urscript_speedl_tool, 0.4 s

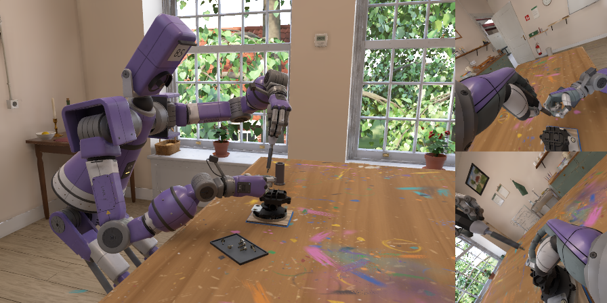R 125 346 1116, 57 10 81, 82 -1 -58, 0, tips 17 41 106, 20 51 107, 7 45 62, -10 43 56. L 144 205 1146, -14 96 -25, -17 22 96, 22, tips 15 -27 124, 24 -62 125, 7 -65 126, -10 -44 56. Base. Camera 1256, 0 22 97, 100 1 0

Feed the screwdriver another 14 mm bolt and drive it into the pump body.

speedl(in_tool([-0.008, -0.002, -0.059, 0.03, -0.35, -0.15]), a=5) # right
rq_move(255) # right
set_thumb([0.007, 0.042, -0.035]) # right
set_index([0.009, -0.038, -0.037]) # right
set_middle([0.000, 0.000, 0.003]) # right
set_ring([0.000, -0.001, -0.002]) # right
speedl(in_tool([-0.043, 0.047, -0.018, 0.01, 0.05, -0.35]), a=5) # left
rq_move(238) # left
set_thumb([0.000, 0.000, 0.000]) # left
set_index([0.000, 0.000, 0.000]) # left
set_middle([0.000, 0.000, 0.000]) # left
set_ring([0.000, 0.000, 0.000]) # left
set_base([0.000, 0.000, 0.000])
